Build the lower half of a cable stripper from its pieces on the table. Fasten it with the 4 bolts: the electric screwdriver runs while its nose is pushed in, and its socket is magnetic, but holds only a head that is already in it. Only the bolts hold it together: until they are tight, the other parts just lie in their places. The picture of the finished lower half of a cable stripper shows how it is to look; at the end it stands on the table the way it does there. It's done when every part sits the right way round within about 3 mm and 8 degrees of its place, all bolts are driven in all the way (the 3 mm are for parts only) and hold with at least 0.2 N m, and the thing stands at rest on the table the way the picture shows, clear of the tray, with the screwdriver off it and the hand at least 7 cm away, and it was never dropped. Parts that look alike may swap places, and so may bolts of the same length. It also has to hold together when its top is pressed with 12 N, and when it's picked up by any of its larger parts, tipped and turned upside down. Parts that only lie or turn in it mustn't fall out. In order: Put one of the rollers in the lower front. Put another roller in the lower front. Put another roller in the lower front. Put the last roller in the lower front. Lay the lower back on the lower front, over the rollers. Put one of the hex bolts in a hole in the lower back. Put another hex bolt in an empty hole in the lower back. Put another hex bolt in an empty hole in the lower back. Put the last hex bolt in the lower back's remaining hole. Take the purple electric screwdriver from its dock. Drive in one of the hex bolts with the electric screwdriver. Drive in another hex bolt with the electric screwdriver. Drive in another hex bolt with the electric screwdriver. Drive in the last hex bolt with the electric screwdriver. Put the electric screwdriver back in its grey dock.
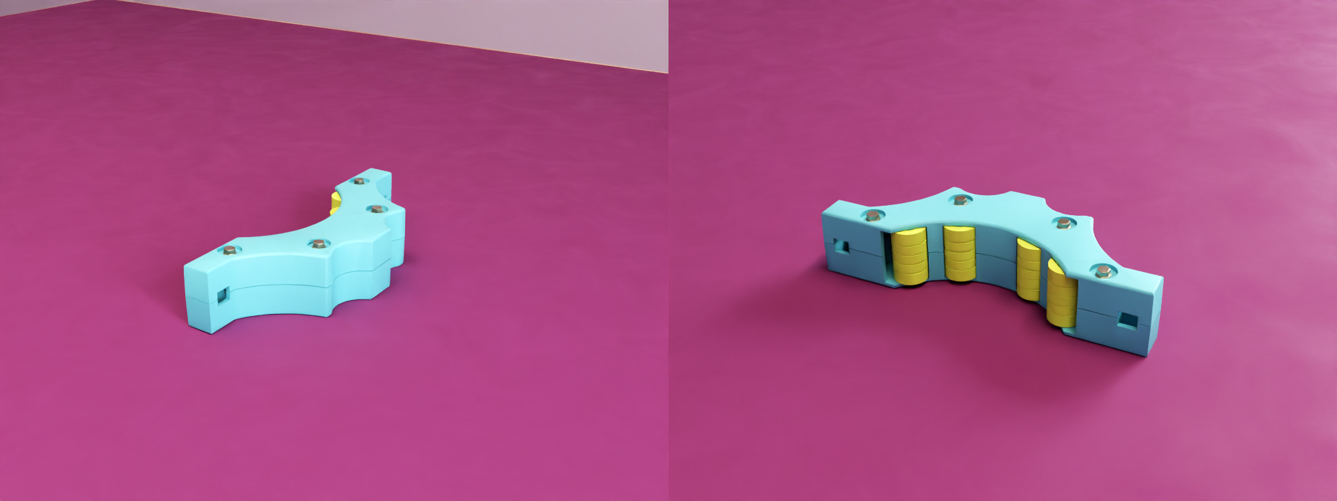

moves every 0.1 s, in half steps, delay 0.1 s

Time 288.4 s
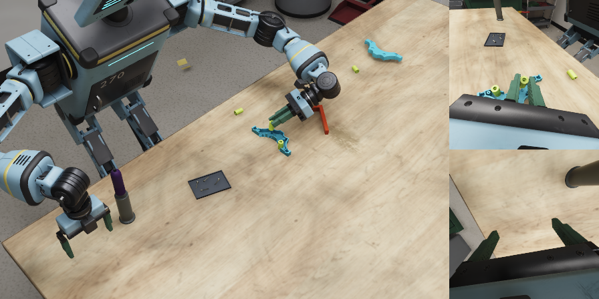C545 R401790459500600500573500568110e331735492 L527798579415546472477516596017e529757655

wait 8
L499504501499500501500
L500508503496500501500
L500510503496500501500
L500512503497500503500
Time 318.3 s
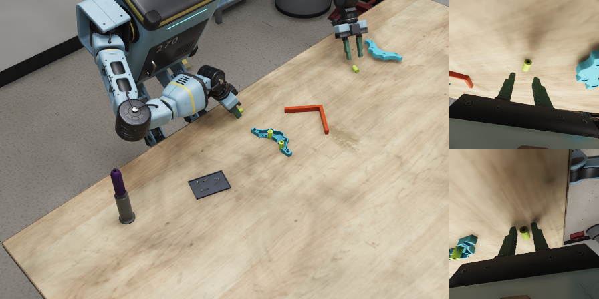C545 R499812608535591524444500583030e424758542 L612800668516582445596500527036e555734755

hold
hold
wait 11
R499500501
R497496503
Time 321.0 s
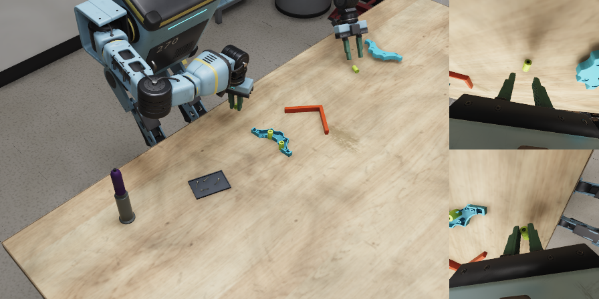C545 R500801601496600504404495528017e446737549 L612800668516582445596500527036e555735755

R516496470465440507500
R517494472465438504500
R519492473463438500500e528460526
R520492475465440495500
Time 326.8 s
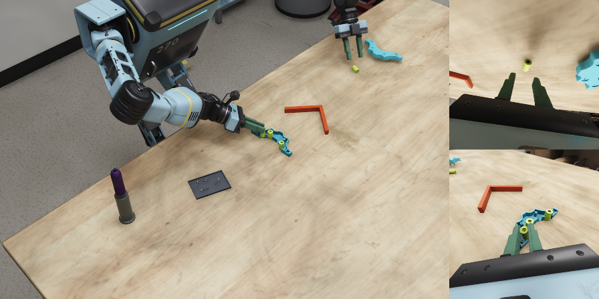C545 R522806580590544493505475403017e427738538 L612800668516582445596500527036e555735755

R504500499
R503500500
R500500500
R499500499503500500500
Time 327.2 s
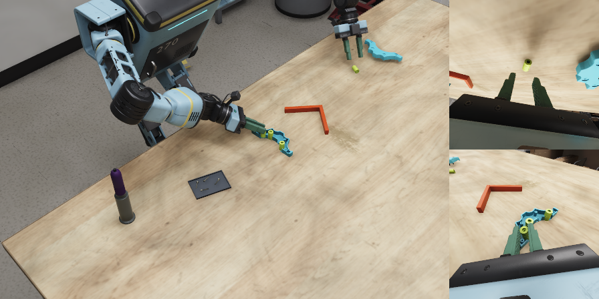C545 R522806580590544493505475403017e427738539 L612800668516582445596500527036e555735755

R496500496513500499500
R497500494523500500500
R499500493525500500500
R500500494525500500500
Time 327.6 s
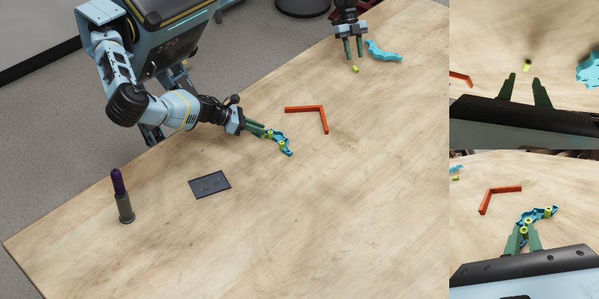C545 R522806579590545499505486401017e424740538 L612800668516582445596500527036e555735755

R500502494524500499500
R500504497518500499500
hold
R501504501
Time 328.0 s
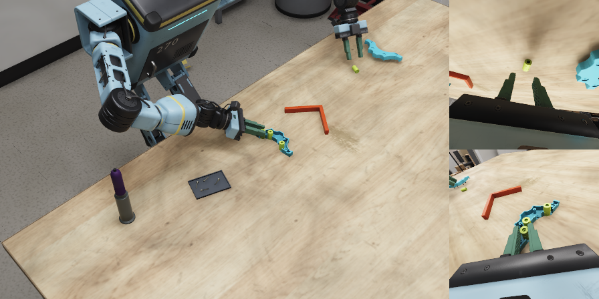C545 R522806578590543505505502400017e418743536 L612800668516582445596500527036e555735755

hold
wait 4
R501504501501500501515
R501504501501500501508
hold
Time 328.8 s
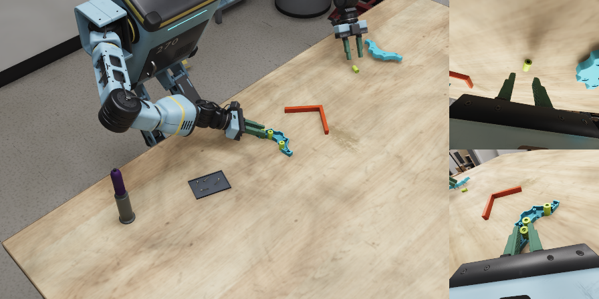C545 R522807578590544505505502400029e418744536 L612800668516582445596500527036e555735755

hold
hold
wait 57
R500498500
R499494499
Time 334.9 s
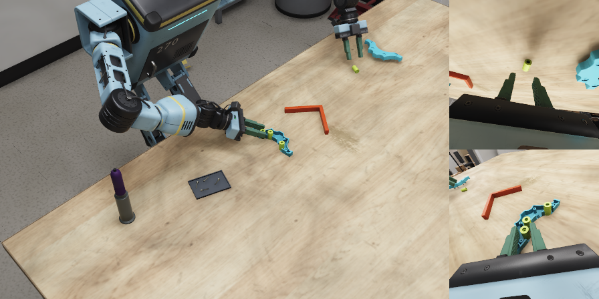C545 R522807578590544505505502400025e418744536 L612800668516582445596500527036e555735755

R500490497
R500484497
R499478496500504503500
R494474491500512508500
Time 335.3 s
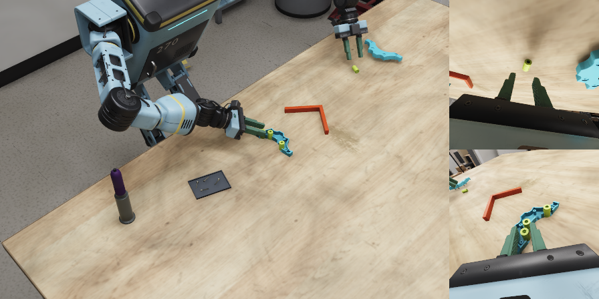C545 R522804578590544505505502400025e418742536 L612800668516582445596500527036e555735755

R489474486501520516495
R480480474504530521500
R469488466505540526500
R457496459507548533500e525430514
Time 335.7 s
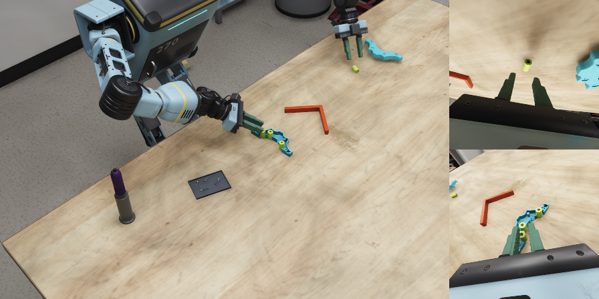C545 R519799574585553493490503401020e421730537 L612800668516582445596500527036e555735755

R448500453511554537500 Le501496499
R444502446515558538500
R438506449519558537500
R444498451522558534500e500454511
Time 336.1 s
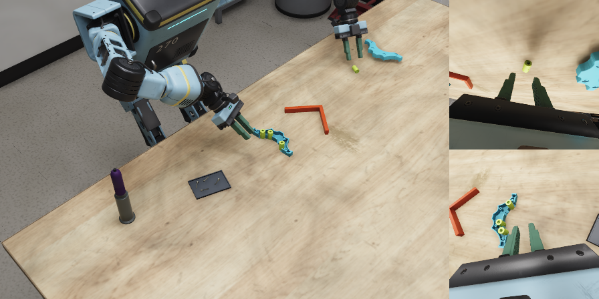C545 R508799564560574469451503413020e425717539 L611801668515582445596500527036e556735755

R442504456527558533500
R444506457529558527500
R444510457534560523500
R442518461537558520500
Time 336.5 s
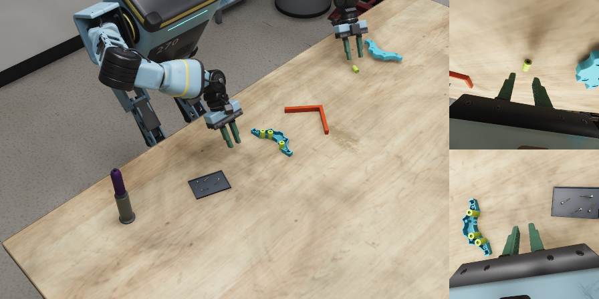C545 R496799554527590466419503442020e422711540 L612800668516582445596500527036e555735755

R447518466535556516500
R451516467532552513500e465516487
R456516470530544510500
R466516474524536504500
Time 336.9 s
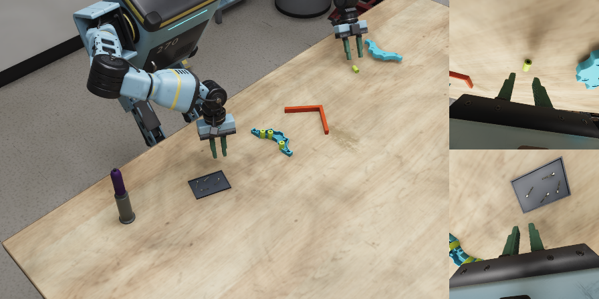C545 R484803546504599486402501482020e414715537 L612800668516582445596500527036e555734755

R472516480517526503500
R480510486510516501500
R489510491504508501500
R496504496
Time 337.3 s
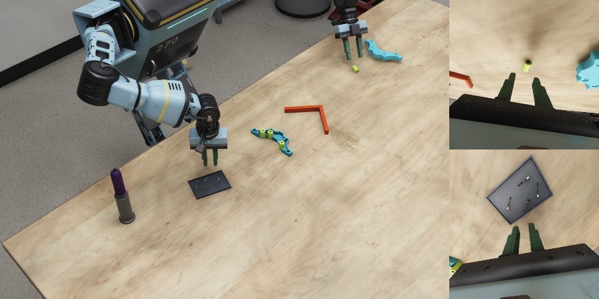C545 R477806542500600500400500503020e407719535 L612800668516582445596500527036e556734755

R499500499500500500500
hold
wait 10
L500500500500500500494
L500502500
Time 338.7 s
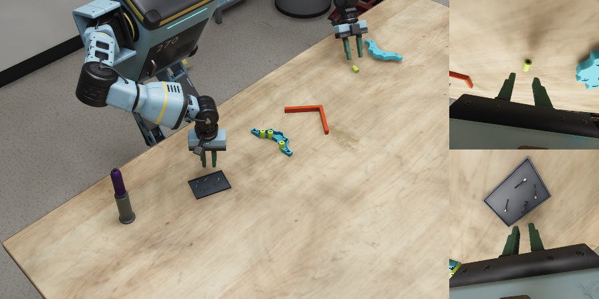C545 R477806541500600500400500504020e407719535 L612800668516582445596500527036e556734755

L500508500
L500518500500502500500
L501526501
L503532503500502500500
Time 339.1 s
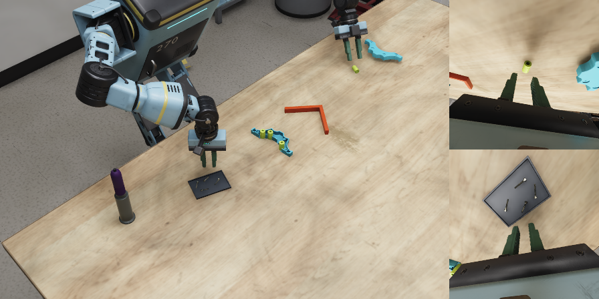C545 R477806541500600500400500504020e407719535 L612803668515582445596500526030e556735754

L504534501500502500500
L503530500
L501524501500502500500
L501516501
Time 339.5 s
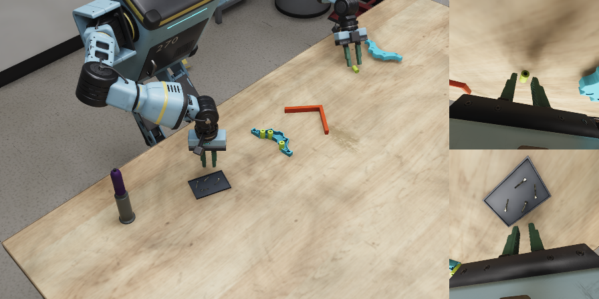C545 R477806541500600500400500504020e407719535 L612809668515582445597500526030e557736753

L500510500
hold
L500502500
L500500500500500500470
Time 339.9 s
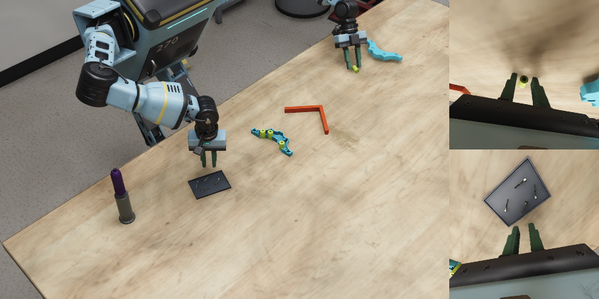C545 R477806541500600500400500504020e407719535 L612812668514582444597500525030e558736752

hold
hold
hold
hold
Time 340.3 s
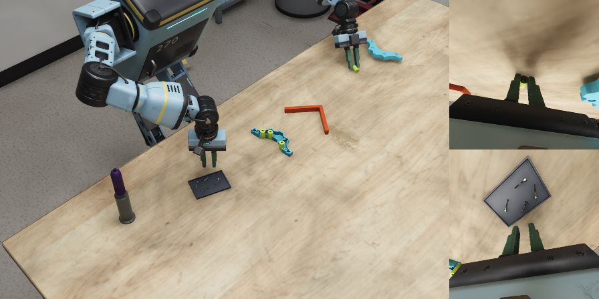C545 R477806541500600500400500504020e407719535 L612812668514582444597500525016e558736752

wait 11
L500496500
L500492500
L499482499
L500474497501502501500
L493470493504508501500
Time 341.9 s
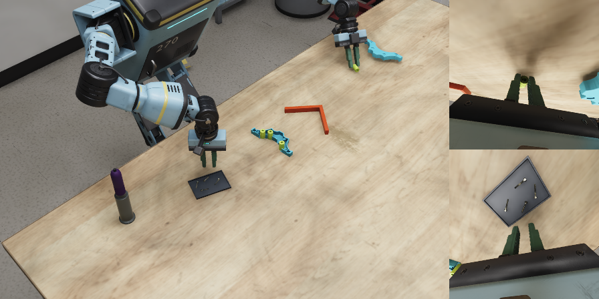C545 R477806541500600500400500504020e407719535 L612809668514582444597500524016e557736753

L485470484508514500500
L475470474514524497500
L468472464520534497500
L455480452525544497500
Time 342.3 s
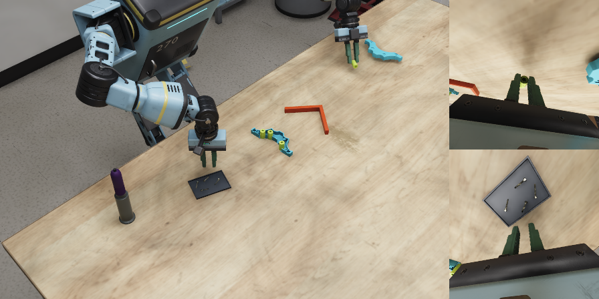C545 R477806541500600500400500504020e407719535 L609803665509585449599498514016e558736752

L443490442531552495500
L437492436533556490500e537508430
L436490432531558486500
L436488429530558482500
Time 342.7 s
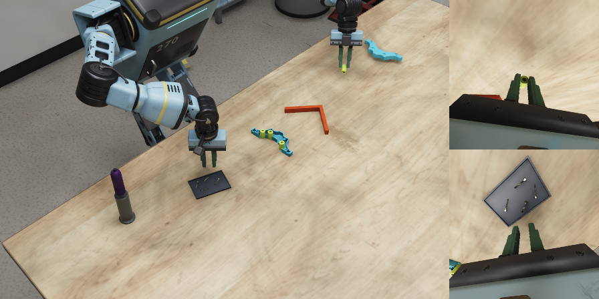C545 R477806541500600500400500504020e407719535 L597800653497594467597495475016e565738739

R500502500 L437486430528558480500e533498408
Re500500500 L441484429526556478500
L444486429524556473500e519494403
L445490425519558470500
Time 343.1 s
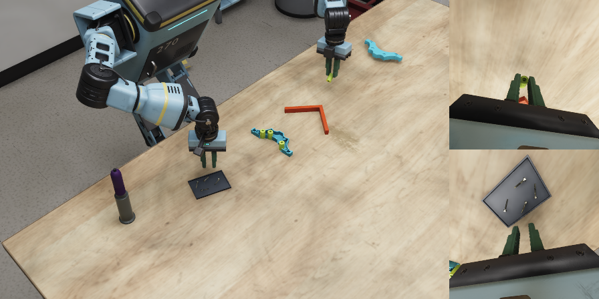C545 R477806541500600500400500504020e407718535 L583796635505599491572490431016e573737714

L444500426516558470500
L447494423512556469500
L447498423509554466500e497490408
L447500420505554465500
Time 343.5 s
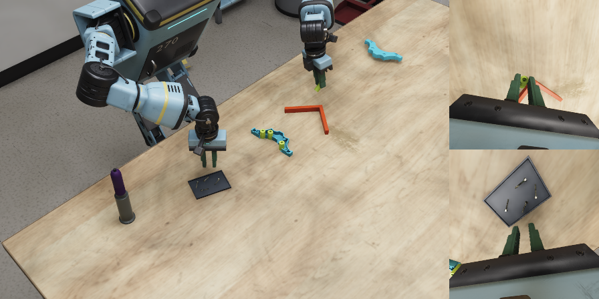C545 R477806541500600500400500504020e407719535 L570795619525597496533488406016e573736693

L443500416500556466500
L440502413495556466500
L441504415492556466500
L440502413488554467500e478498438
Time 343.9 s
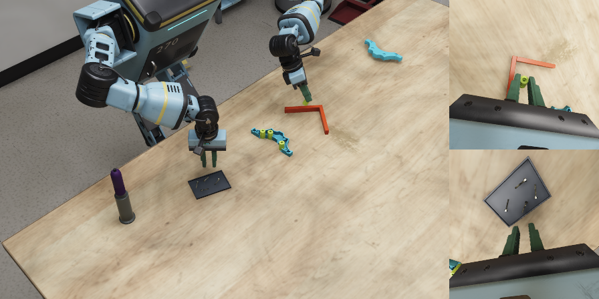C545 R477806541500600500400500504020e407719535 L560795602544588483493484401016e571736680

L437500413485554470500
L438504417483552474500
L441514423483546477500
L448514433483538483500
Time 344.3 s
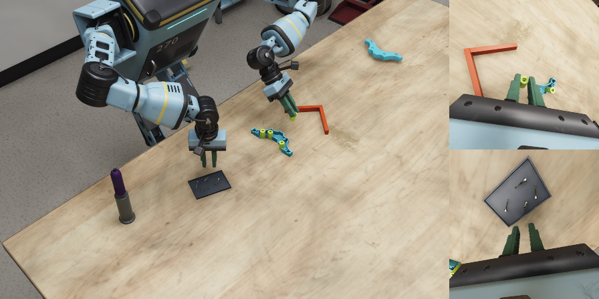C545 R477806541500600500400500504020e407719535 L546796584550574455451482415016e566737667

L457512447486530486500
L471510464490520490500
L482508476493512496500
L493504487
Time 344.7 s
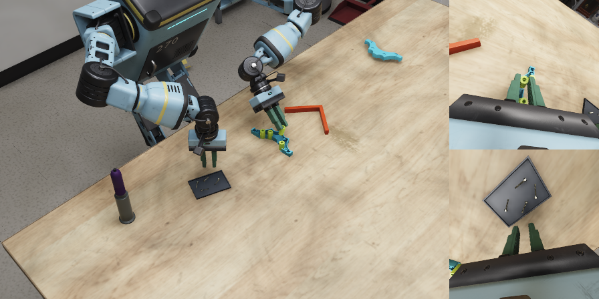C545 R477806541500600500400500504020e407719535 L536799572546563437430481431016e562741660

L497502497500502500500
hold
hold
hold
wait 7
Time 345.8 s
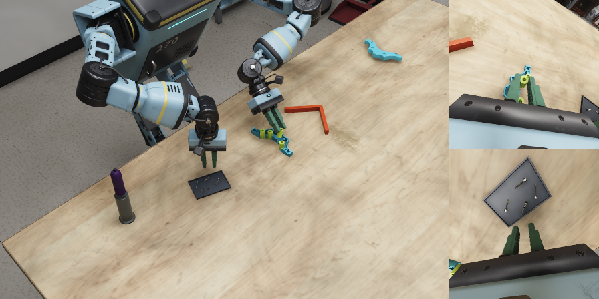C545 R477806541500600500400500504020e407719535 L535799570544562435428481433016e561742659

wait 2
L501502499
L503504500499500501500
L503506500499500504500
L503508500497500506500
L503508500497500506500
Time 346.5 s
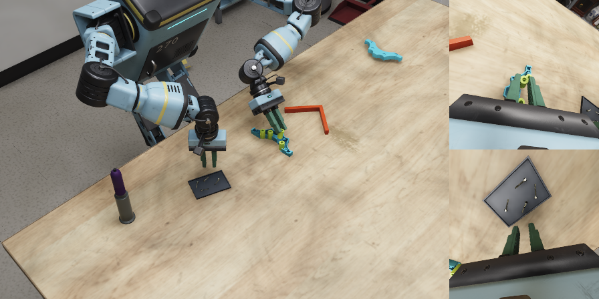C545 R477806541500600500400500504020e407719535 L536800570543562435429479433016e562742660

L503508500497500506500e504500504
L503508500499500504500
L501510499499500504500
L501508499499500504500
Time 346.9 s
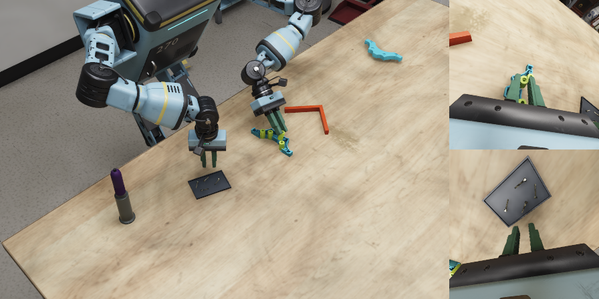C545 R477806541500600500400500504020e407720535 L536802570541563433430475433016e562743661

L500510500
L500510500
L500510500
L500508500
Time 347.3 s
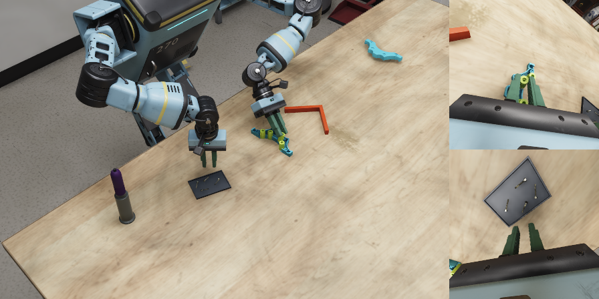C545 R477806541500600500400500504020e407719535 L536804570540563433430473434016e563745662

L500506500
L500504500
L500504500
hold
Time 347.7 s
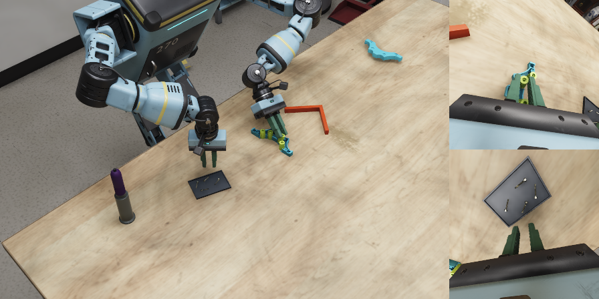C545 R477806541500600500400500504020e407719535 L536805570540563433430473434016e562746662

L500502500
L499500499
L500500497
L497500497
L497500500
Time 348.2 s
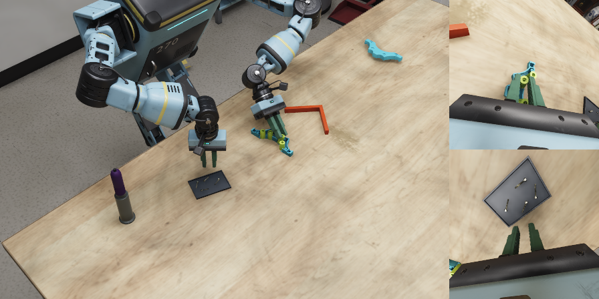C545 R477806541500600500400500504020e407719535 L536806570540563433430474434016e562746661

hold
L497500503
hold
L497502500
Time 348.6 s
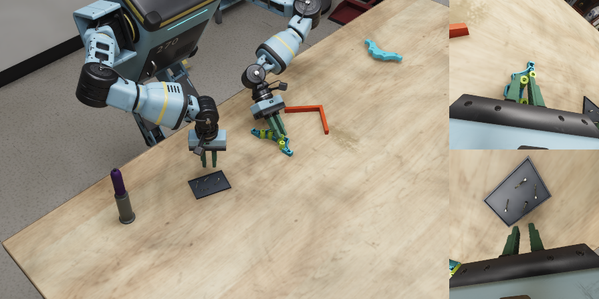C545 R477806541500600500400500504020e407719535 L536805570540563433430473434016e562746661

L499502496
L499500496
hold
L499500501
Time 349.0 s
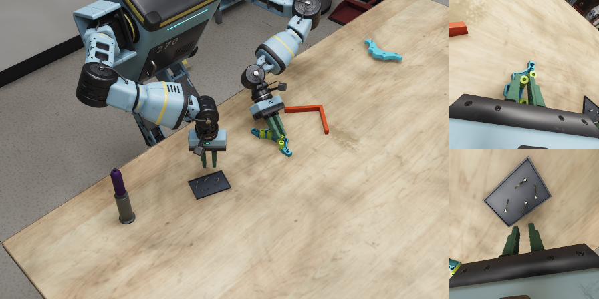C545 R477806541500600500400500504020e407719535 L535806569540563433430474434016e562746661

L497500500501500496500
L496502499507500487500
L496500499510500479500
L496500499512500475500
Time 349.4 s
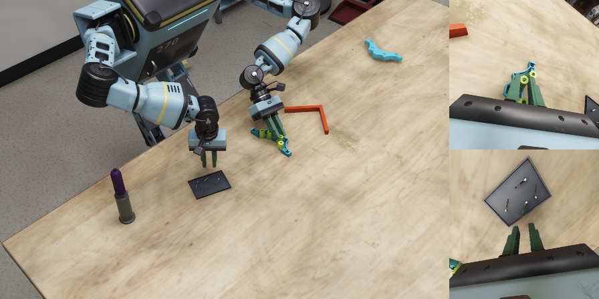C545 R477806541500600500400500504020e407719535 L535806569544562435429480433016e560745657

L497500497512500475500
L499502499510500479500
L499504499507500485500
hold
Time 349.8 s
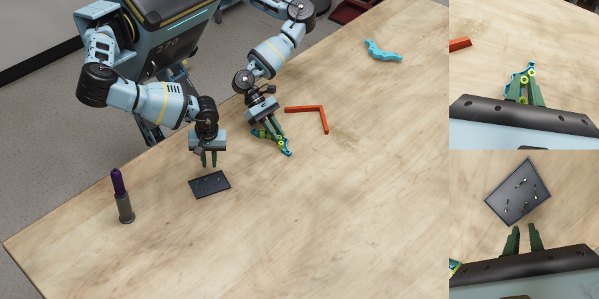C545 R477806541500600500400500504020e407719535 L534806569553559439427497432016e556744652

L499502499
hold
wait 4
L500502500500500500514
L500502500500500500509
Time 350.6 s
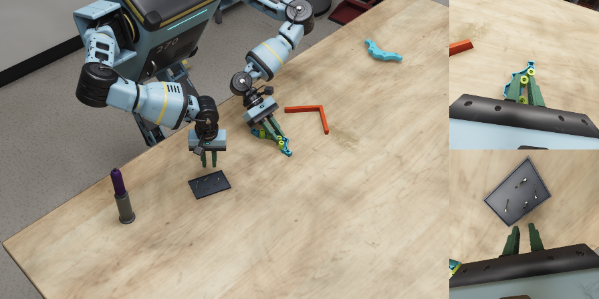C545 R477806541500600500400500504020e407719535 L534806569555558440427500432016e555744651

hold
hold
hold
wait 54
L500496500
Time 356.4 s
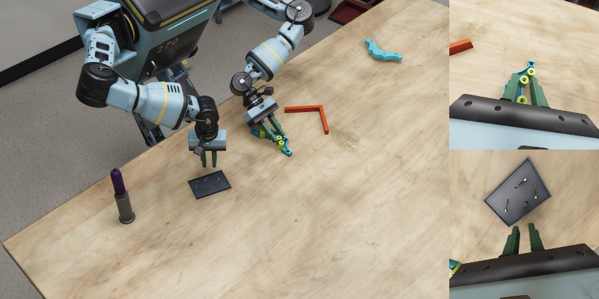C545 R477806541500600500400500504020e407719535 L534807569555558440427500432025e555745651

L500490500
L500482500
L503476503501496501500
L513472513503488503500
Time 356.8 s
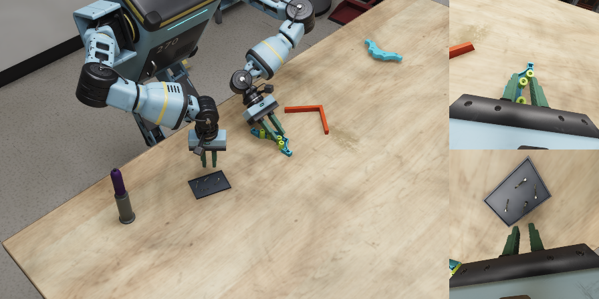C545 R477806541500600500400500504020e407719535 L534804569555558440427500432025e555743651

L525472523504480504537
L538476539506470509500e510482513
L549480553506460511500
L560486567507450513500
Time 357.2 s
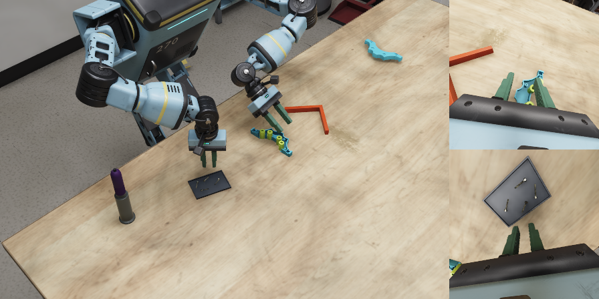C545 R477806541500600500400500504020e407719535 L540798575562563453441499420049e557740653

L567492580510444516500
L573488585508440517500
L574486590504440518500e529496550
L573488585501440518500
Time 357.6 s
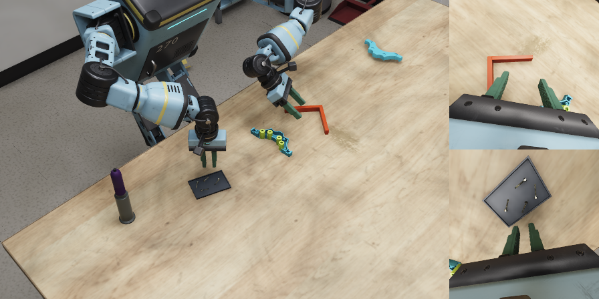C545 R477806541500600500400500504020e407719535 L555795593567573485479499402062e562740661

L571488581501440518500e525480548
L567490583500440517500e524456550
L564488585497440517500e522462557
L563490584494438517500
